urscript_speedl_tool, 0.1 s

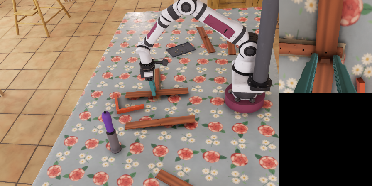R -62 928 1120, 7 100 0, -6 0 -100, 29. Camera 959, -9 64 77, 99 14 0

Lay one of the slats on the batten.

speedl(in_tool([0.001, 0.000, -0.009, 0.00, 0.00, 0.00]), a=5)
rq_move(164)
